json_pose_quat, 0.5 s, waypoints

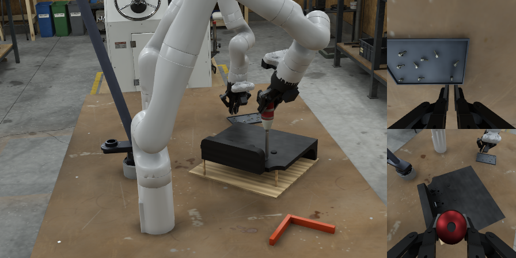R 407 -128 257, -28 51 -82, 88 47 0, 37. L 378 423 46, -7 32 -95, -98 -21 0, 10. Camera 100 -1606 814, 5 92 -38, 100 -7 -4
{"right": {"position": [0.407, -0.128, 0.257], "rotation": [0.261, -0.490, -0.817, -0.154], "gripper": 0.037}, "left": {"position": [0.378, 0.423, 0.046], "rotation": [0.103, -0.767, 0.620, 0.128], "gripper": 0.010}}

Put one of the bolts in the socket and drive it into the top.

{"right": {"position": [0.406, -0.129, 0.250], "rotation": [0.261, -0.490, -0.817, -0.155], "gripper": 0.027}}
